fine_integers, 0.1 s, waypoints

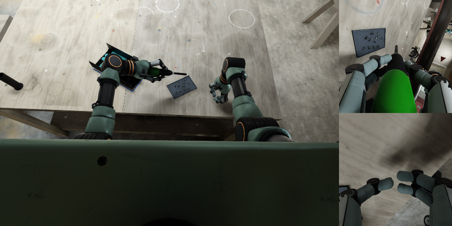R 506 -239 39, -12 7 -99, -85 -52 6, 5, tips 0 -12 130, 12 10 131, -12 10 131. L 563 38 184, 28 -79 -55, 32 -46 83, 20, tips 0 21 145, 12 -14 146, -12 -17 146. Base. Camera 111 0 830, 36 0 -93, 1 -100 0
50627,-23856,3916,-27227,15403,2206,489,0,-1178,12976,1152,1019,13066,-1151,1023,13066,56341,3766,18411,20920,5234,1164,1981,0,2127,14467,1152,-1438,14576,-1151,-1690,14597,0,0,0

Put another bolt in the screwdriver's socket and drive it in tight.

50429,-24059,3922,-27228,15403,2205,556,0,-1208,13024,1152,1086,13102,-1151,1094,13080,56136,3555,18615,20902,5179,1095,579,0,-947,12936,1152,1066,13370,-1151,1002,13216,858,2000,0
